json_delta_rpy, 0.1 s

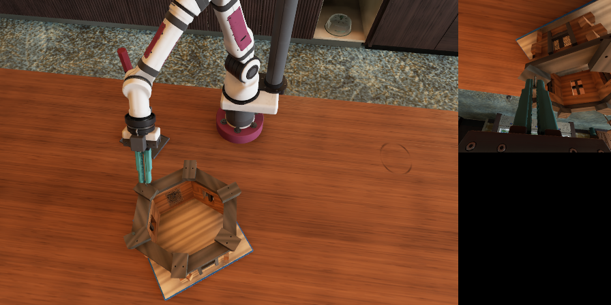R 357 -213 208, 49 0 -87, -5 100 -3, 6. Camera 707 46 936, -53 -6 -85, -12 99 0

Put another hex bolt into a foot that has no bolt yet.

{"arm": {"position": {"x": 0.0, "y": 0.0, "z": -0.9}, "grip": 0.00}}
